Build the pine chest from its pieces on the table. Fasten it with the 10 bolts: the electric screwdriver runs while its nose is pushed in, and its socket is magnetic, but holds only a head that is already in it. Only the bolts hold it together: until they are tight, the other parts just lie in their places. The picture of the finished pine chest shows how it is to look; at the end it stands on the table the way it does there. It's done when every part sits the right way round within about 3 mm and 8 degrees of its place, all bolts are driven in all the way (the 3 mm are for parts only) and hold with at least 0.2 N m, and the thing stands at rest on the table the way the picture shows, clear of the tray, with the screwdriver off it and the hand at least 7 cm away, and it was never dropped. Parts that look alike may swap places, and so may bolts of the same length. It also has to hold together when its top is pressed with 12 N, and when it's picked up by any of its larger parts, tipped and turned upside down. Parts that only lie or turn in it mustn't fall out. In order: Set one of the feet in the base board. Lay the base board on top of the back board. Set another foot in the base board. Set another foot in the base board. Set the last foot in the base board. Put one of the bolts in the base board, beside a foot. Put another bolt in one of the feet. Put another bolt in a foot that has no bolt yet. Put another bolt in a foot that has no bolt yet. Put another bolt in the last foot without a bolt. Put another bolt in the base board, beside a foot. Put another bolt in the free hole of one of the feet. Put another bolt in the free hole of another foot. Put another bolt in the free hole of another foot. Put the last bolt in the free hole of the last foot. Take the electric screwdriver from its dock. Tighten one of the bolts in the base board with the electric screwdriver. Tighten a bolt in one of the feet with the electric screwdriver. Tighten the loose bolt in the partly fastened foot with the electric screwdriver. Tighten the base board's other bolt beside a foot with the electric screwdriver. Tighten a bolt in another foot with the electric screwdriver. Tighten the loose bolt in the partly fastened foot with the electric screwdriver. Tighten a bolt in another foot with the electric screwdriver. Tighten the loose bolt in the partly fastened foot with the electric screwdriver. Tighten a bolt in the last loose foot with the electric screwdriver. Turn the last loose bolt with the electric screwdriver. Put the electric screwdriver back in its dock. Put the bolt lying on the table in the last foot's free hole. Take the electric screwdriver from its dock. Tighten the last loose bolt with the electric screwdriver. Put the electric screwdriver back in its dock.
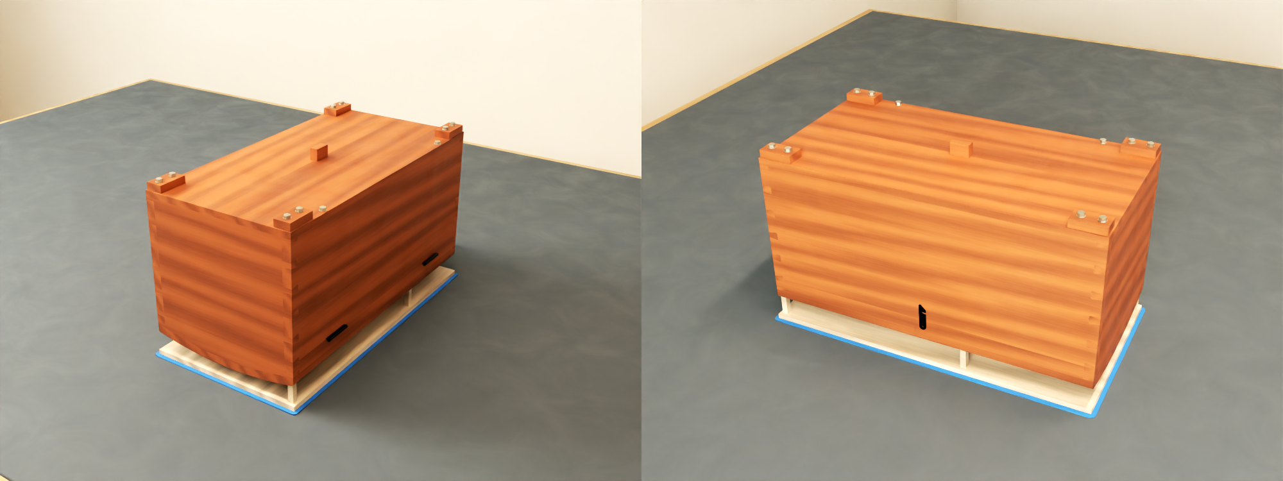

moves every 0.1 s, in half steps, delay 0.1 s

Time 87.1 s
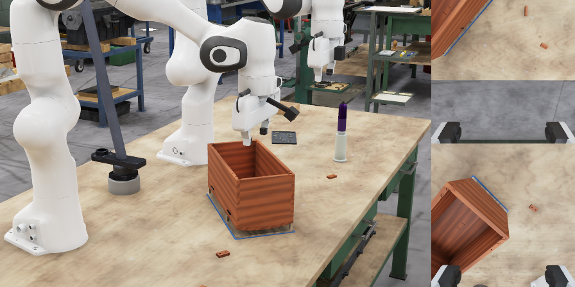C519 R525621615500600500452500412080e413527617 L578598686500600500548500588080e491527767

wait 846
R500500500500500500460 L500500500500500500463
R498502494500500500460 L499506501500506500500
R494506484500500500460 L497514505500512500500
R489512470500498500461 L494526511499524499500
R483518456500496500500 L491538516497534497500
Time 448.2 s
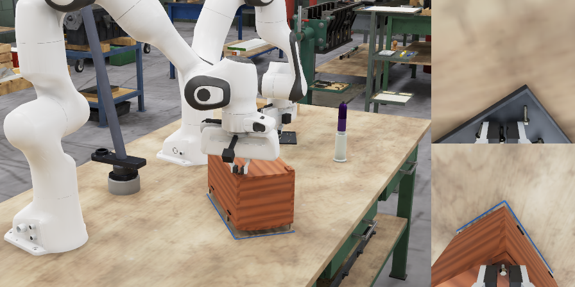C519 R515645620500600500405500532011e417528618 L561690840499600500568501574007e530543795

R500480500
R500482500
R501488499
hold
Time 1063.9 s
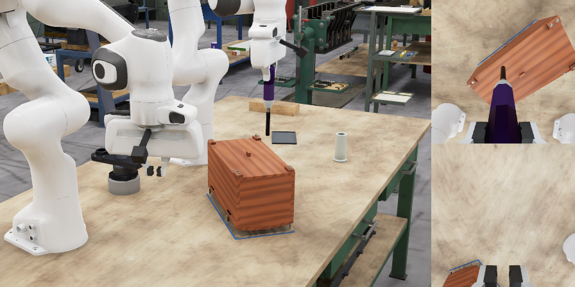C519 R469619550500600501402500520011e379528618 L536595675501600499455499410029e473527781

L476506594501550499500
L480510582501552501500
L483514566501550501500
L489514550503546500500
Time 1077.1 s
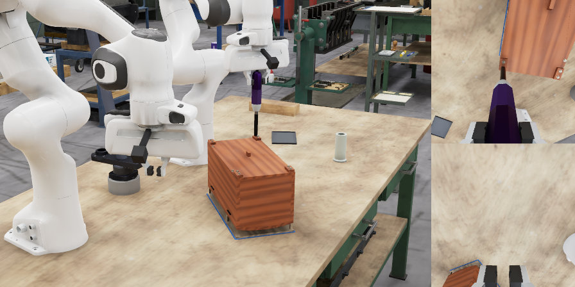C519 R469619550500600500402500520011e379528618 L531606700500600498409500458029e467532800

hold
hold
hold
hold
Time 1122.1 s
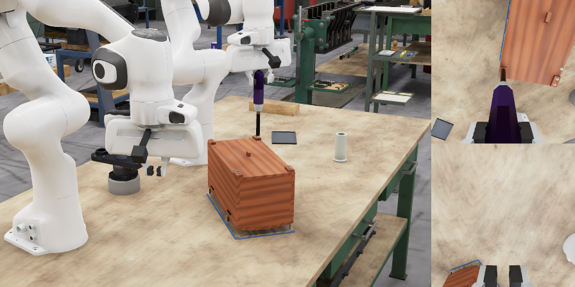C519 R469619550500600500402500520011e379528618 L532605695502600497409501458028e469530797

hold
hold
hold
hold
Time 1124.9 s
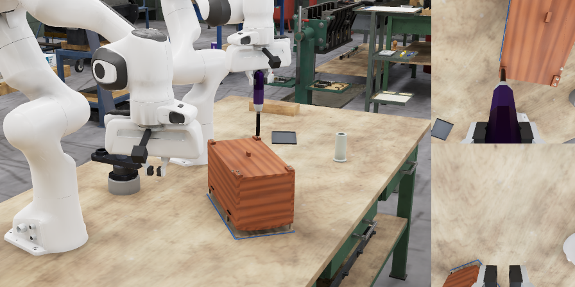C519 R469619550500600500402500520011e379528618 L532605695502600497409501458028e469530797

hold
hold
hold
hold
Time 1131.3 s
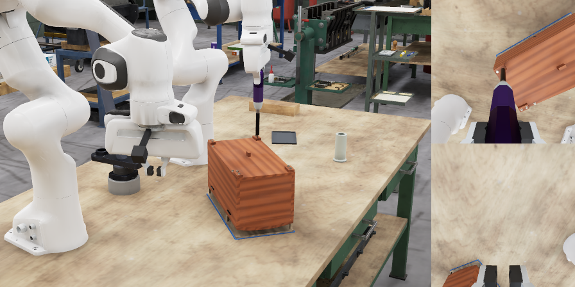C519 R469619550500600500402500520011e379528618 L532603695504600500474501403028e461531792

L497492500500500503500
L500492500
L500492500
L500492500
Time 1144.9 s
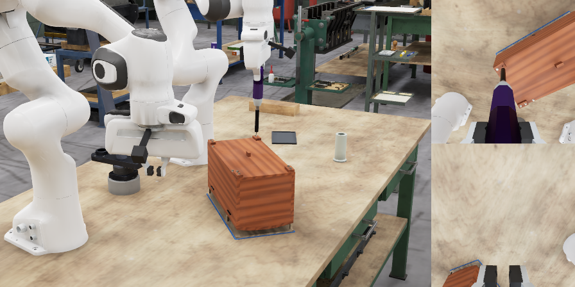C519 R469619550500600500402500520011e379528618 L532601695503600500474501403028e461531792

hold
hold
hold
hold
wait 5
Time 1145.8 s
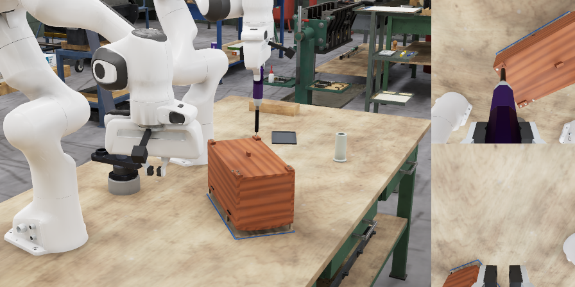C519 R469619550500600500402500520011e379528618 L532601695503600500474501403028e461531792

hold
hold
hold
hold
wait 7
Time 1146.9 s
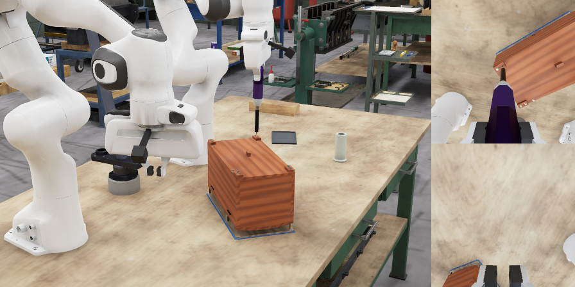C519 R469619550500600500402500520011e379528618 L532601695503600500474501403028e461531792

hold
hold
hold
hold
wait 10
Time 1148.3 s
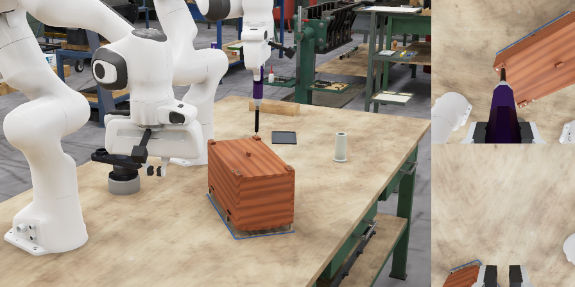C519 R469619550500600500402500520011e379528618 L532601695503600500474501403028e461531792

hold
hold
hold
hold
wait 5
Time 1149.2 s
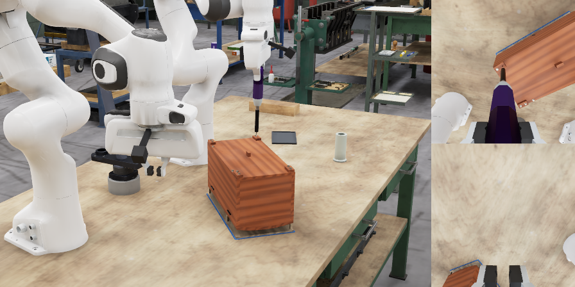C519 R469619550500600500402500520011e379528618 L532601695503600500474501403028e461531792

hold
hold
hold
hold
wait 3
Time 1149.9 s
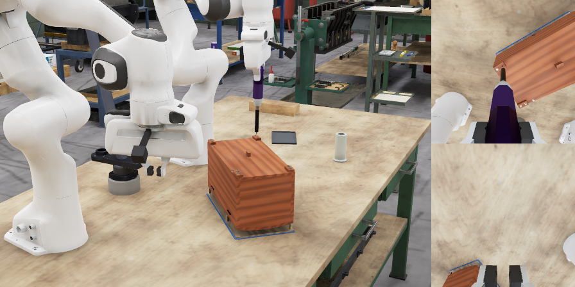C519 R469619550500600500402500520011e379528618 L532601695503600500474501403028e461531792

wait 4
R500500500500500500532
R501500504500496500500 L500496500
R505502512500492500500 L500494500
R511504528500482500500 L504490504
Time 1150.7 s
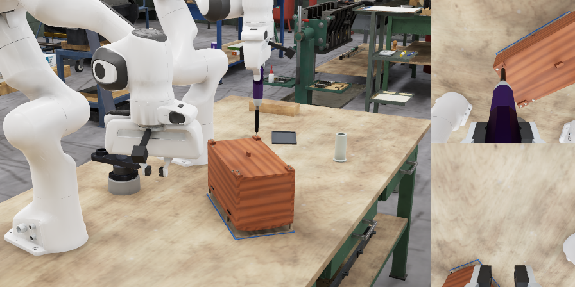C519 R469619550500600500402500518035e379528618 L532600695503600500474501403028e461531792

R517506544500472500500 L508488509
R526506562500462500500 L514488519500498500500
R531508577500454500500 L522488528500496500500
R537512590500448500500 L533488543500494500500
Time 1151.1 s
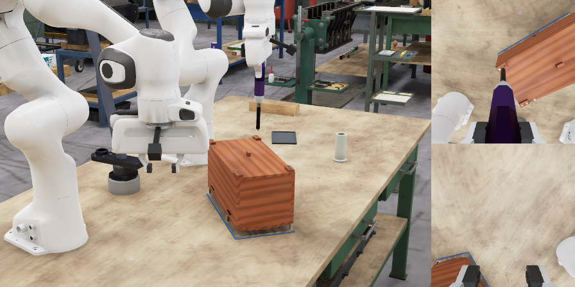C519 R474620561500600500400500495043e377529618 L534598698503600500475501403028e460532794

R541512600500446500500 L542488553500494500500
R543510606500446500500 L549492564500494500500e485508508
R543510606501448499500 L554496570500494500500
R543510606503450500500 L558496574500494500500
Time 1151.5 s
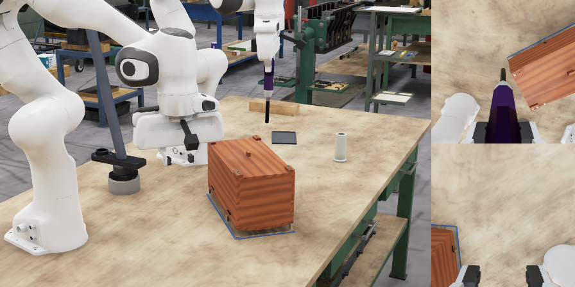C519 R483623582500600499410499457043e377529616 L543597710503600500479500402028e458533796

R543510606503452500500 L558498574500492500500
R543510606500454500500 L558498574501492499500
R542512607500456500500e539492487 L559496573501494499500
R543512606501458499500 L559494573500494500500
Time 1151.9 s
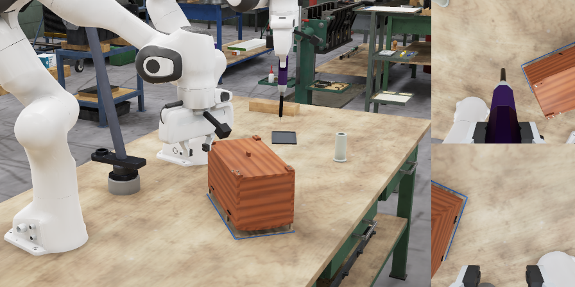C519 R492625604499600499430499428043e383527614 L556596725503600500483500401028e458533796

R543512606501460499500 L559496573500492500500e506494486
R546512606501462499500 L557496573501492499500
R548512608503462500500 L551498567501494499500
R546512606503464500500 L545498556500494500500
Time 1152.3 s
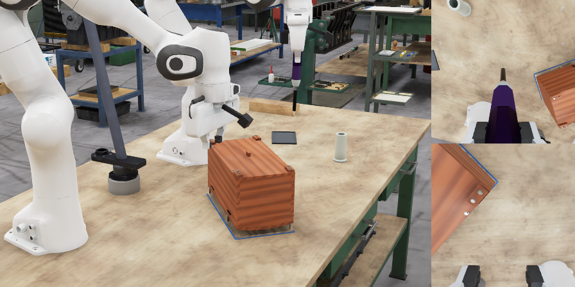C519 R501628626500600499454499411043e395526615 L568596741503600500488500401028e459532794

R546510606501464499500 L537498545
R543512606501464499500 L528496531501496499500
R543512606500466500500 L517498522
R543516606500468500500 L511500512
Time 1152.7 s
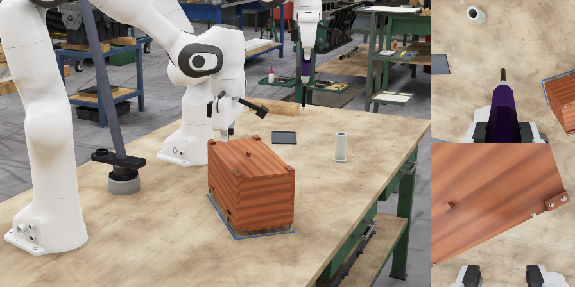C519 R510630649499600500480499402043e409527621 L575595749503600500491500400028e462531793

R543516606501468499500 L504498504
R543516606501468499500
R545514605501470499500
R544516600501472499500
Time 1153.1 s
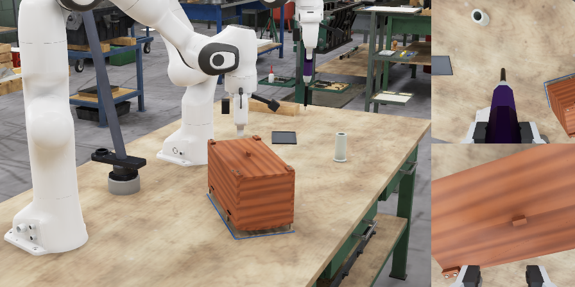C519 R519633671499600499504499400043e424531628 L576595750503600500491501400028e462531793

R541518594501472499500
R536520583501476499500
R531522571501480499500
R525522552501486499500
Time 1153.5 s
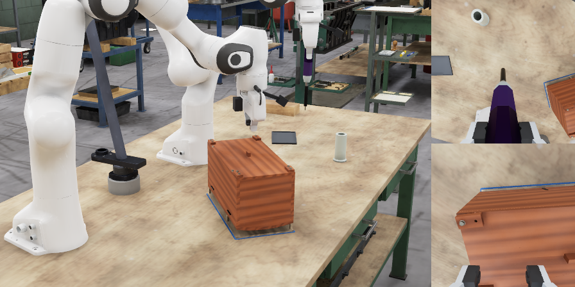C519 R527637690499600499523499403043e436537635 L576595750503600500491501400028e462531793

R518522538501488499500
R511520525
R508518512501498499500
R504512504
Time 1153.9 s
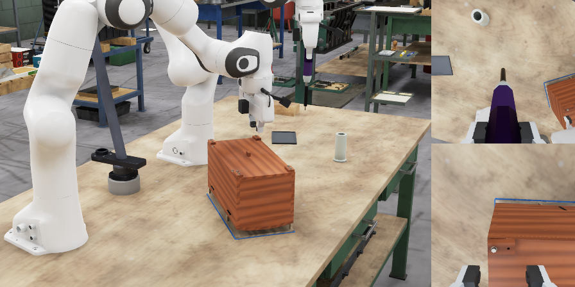C519 R531641698499600500530500405043e440541638 L576595750503600500491501400028e462531793

R501508499
R500504500
hold
hold
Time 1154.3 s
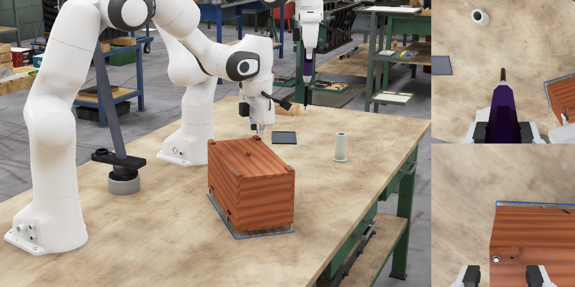C519 R531643698500600500530500405043e441541638 L576595750503600500491501400028e462531793

R500498500500498500500
hold
hold
hold
hold
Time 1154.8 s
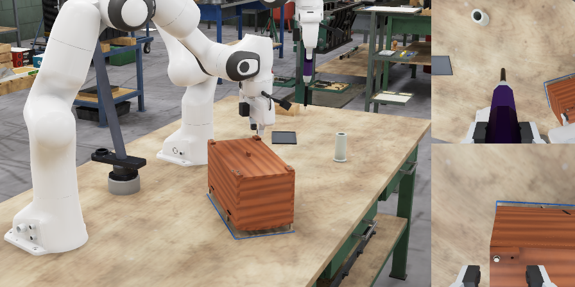C519 R531642698500600500531500405043e441541638 L576595750503600500491501400028e462531793

hold
hold
hold
hold
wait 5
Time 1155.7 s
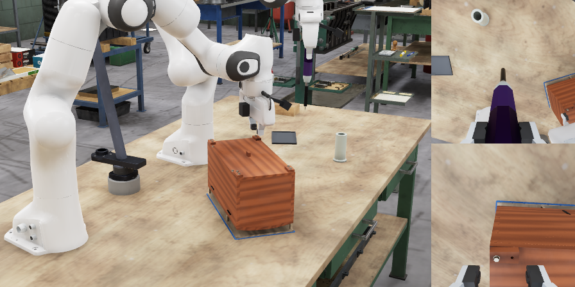C519 R531642698500600500531500405043e441541638 L576595750503600500491501400028e462531793

hold
hold
hold
hold
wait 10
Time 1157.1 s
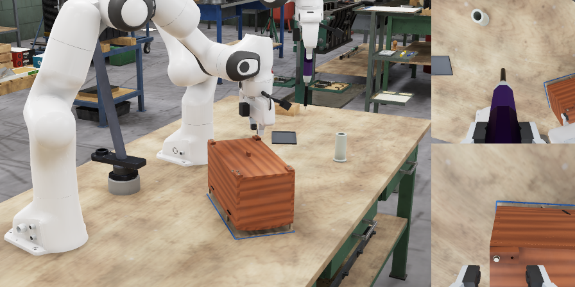C519 R531642698500600500531500405043e441541638 L576595750503600500491501400028e462531793

hold
hold
hold
hold
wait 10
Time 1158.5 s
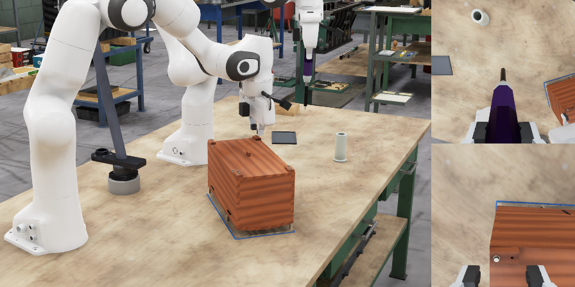C519 R531642698500600500531500405043e441541638 L576595750503600500491501400028e462531793

hold
hold
hold
hold
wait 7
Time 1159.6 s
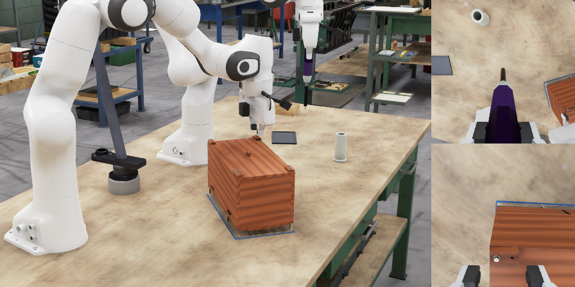C519 R531642698500600500531500405043e441541638 L576595750503600500491501400028e462531793

hold
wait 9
R500502500500500500495
R501504499
R500510497
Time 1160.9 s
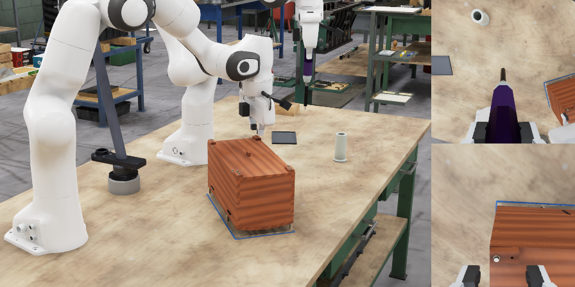C519 R531643698500600500531500405043e441542638 L576595750503600500491501400028e462531793

R500514497500500500506
R500518500
R500516500
R500514500
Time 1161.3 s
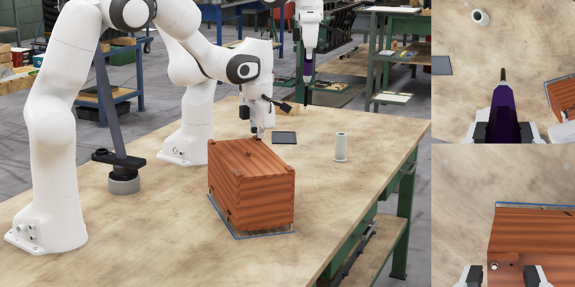C519 R531646698500600500531500405038e442542638 L576595750503600500491501400028e462531793

R500508500
R500506500
hold
R500502500
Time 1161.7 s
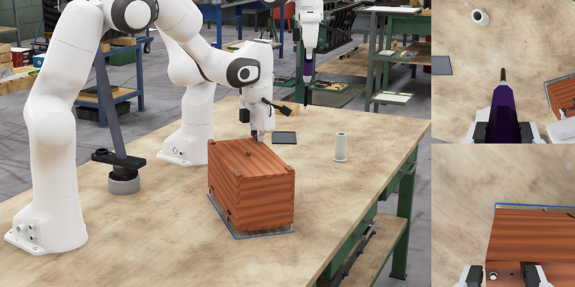C519 R531647698500600500531500405038e443543639 L576595750503600500491501400028e462531793

hold
R500500500500500500462
R500500500
hold
hold
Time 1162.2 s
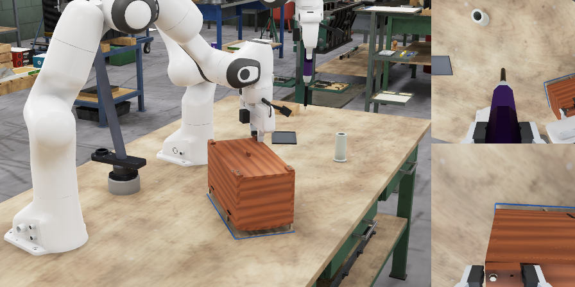C519 R531648698500600500531500405031e443543639 L576595750503600500491501400028e462531793

hold
hold
hold
hold
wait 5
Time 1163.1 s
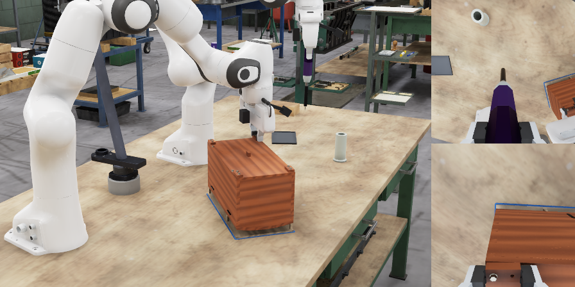C519 R531648698500600500531500405030e443543639 L576595750503600500491501400028e462531793

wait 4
R500500500500502500500
R500500500500504500500
R500500500500506500500
R499500499500506500500
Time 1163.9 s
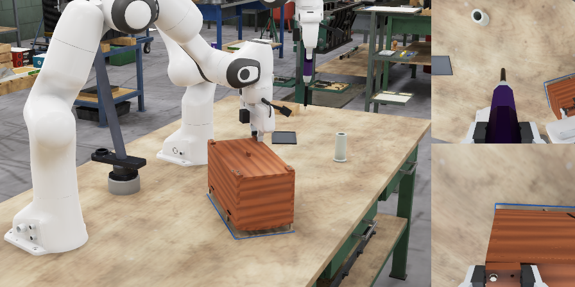C519 R531648698500600500529500404030e443543639 L576595750503600500491501400028e462531793

R499500499500506500500
R499500499500508500500
hold
R499500499500506500500
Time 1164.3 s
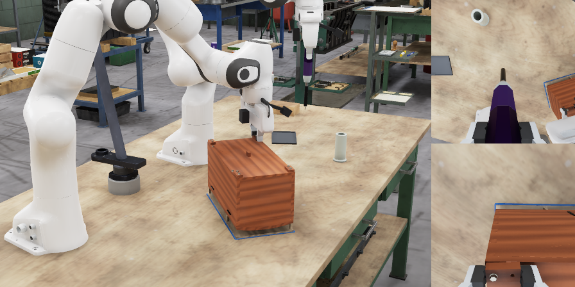C519 R531648698500600500526500404031e443543639 L576595750503600500491501400028e462531793

hold
hold
hold
hold
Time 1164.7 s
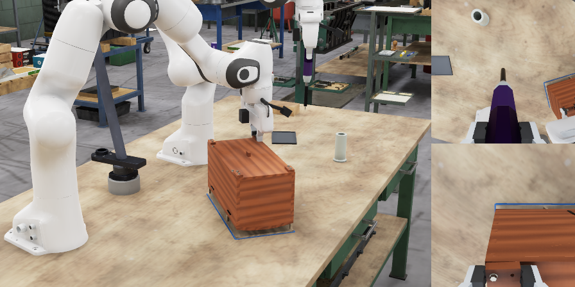C519 R531648698500600500525500403031e442543639 L576595750503600500491501400028e462531793

hold
hold
hold
hold
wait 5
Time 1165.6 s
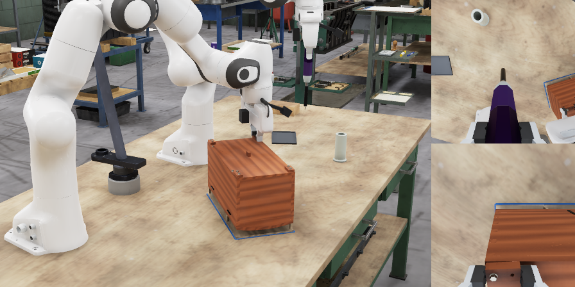C519 R531648698500600500525500403031e442543639 L576595750503600500491501400028e462531793

hold
hold
hold
hold
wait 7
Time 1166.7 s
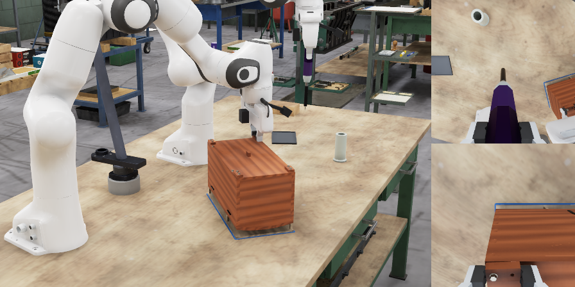C519 R531648698500600500525500403031e442543639 L576595750503600500491501400028e462531793

hold
hold
hold
hold
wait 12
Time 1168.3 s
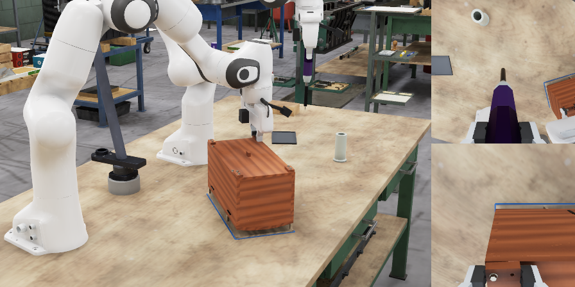C519 R531648698500600500525500403031e442543639 L576595750503600500491501400028e462531793

hold
hold
hold
hold
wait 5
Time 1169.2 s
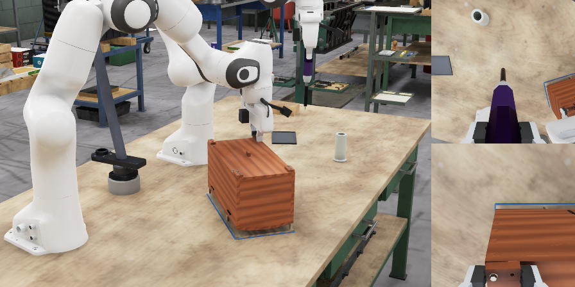C519 R531648698500600500525500403031e442543639 L576595750503600500491501400028e462531793

hold
hold
hold
hold
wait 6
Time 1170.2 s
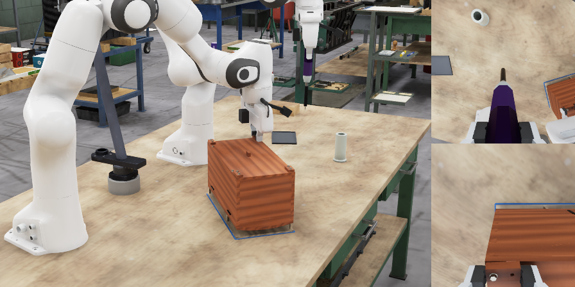C519 R531648698500600500525500403031e442543639 L576595750503600500491501400028e462531793

hold
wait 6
R500500500500504500500
hold
R500500500500506500500
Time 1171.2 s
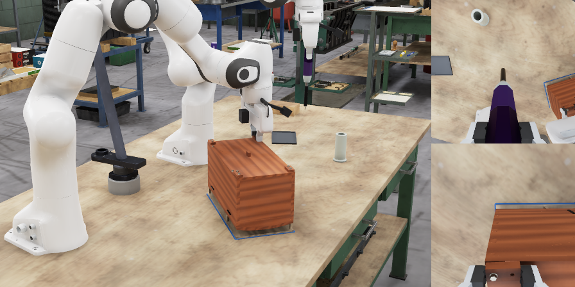C519 R531648698500600500525500403031e442543639 L576595750503600500491501400028e462531793

R500500500500508500500
R500500500500508500500
R500500500500508500500
R499500499500508500500
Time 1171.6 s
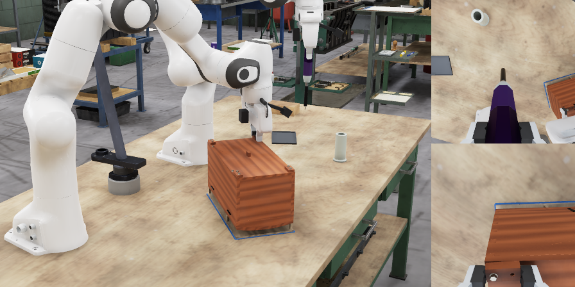C519 R531648698500600500521500402031e442543639 L576595750503600500491501400028e462531793

R499500499500508500500
R499500499500508500500
R499500499500508500500
hold
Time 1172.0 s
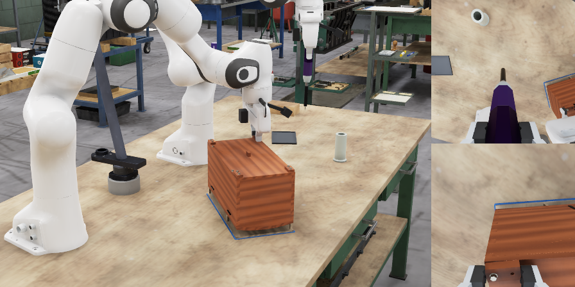C519 R531648698500600500517500402031e442543639 L576595750503600500491501400028e462531793

hold
R500500500499504501500
hold
hold
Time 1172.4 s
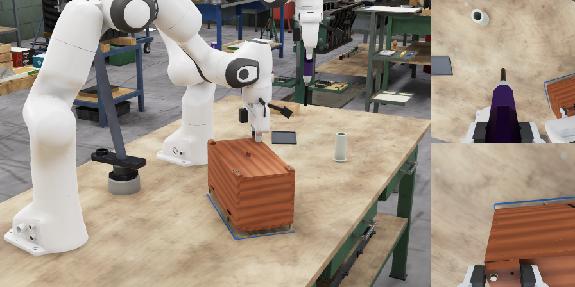C519 R531648698500600499516500401031e442543639 L576595750503600500491501400028e462531793

hold
hold
hold
hold
R500500500500502500500
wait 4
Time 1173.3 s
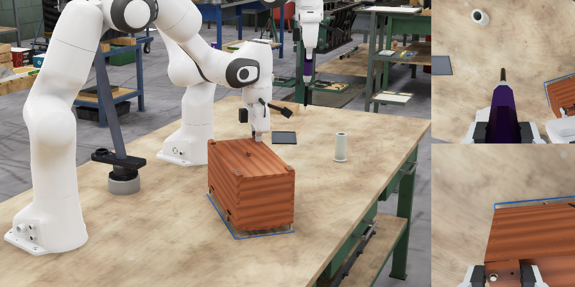C519 R531648698500600500516500401031e442543639 L576595750503600500491501400028e462531793

hold
hold
hold
hold
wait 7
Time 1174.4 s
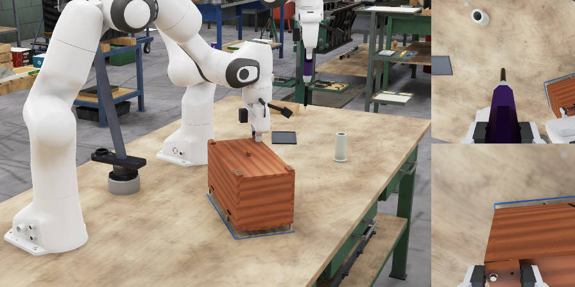C519 R531648698500600500516500401031e442543639 L576595750503600500491501400028e462531793

hold
hold
hold
hold
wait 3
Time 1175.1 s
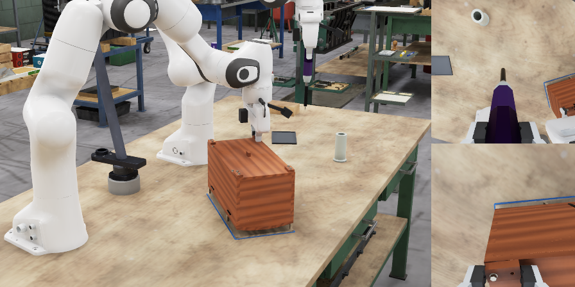C519 R531648698500600500516500401031e442543639 L576595750503600500491501400028e462531793

hold
hold
hold
hold
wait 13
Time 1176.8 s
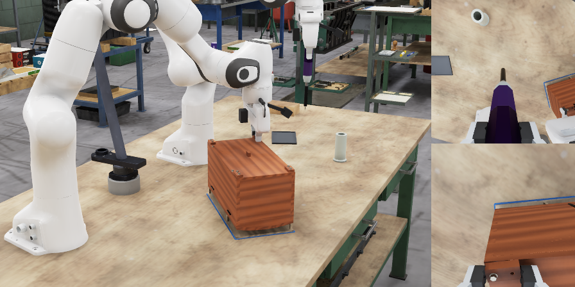C519 R531648698500600500516500401031e442543639 L576595750503600500491501400028e462531793

hold
hold
hold
hold
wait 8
